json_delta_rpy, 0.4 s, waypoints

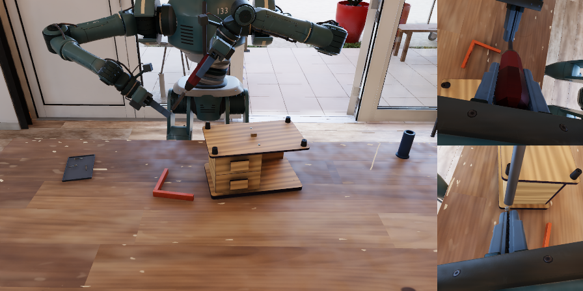R 396 -114 226, 0 76 -65, 91 26 31, 2. L 389 0 367, 0 -58 -82, -100 0 0, 31. Base. Camera 1442 70 753, -85 -1 -53, -2 100 0

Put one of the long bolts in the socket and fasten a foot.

{"right": {"position": {"x": -1.5, "y": 4.5, "z": 5.5}, "grip": 0.00}, "left": {"position": {"x": -0.2, "y": 0.2, "z": 1.0}, "rotation": {"roll": -0.2, "pitch": 0.0, "yaw": 0.0}, "grip": 0.00}, "base": {"forward": 0.1, "left": 0.0, "turn_left": 0.0}}
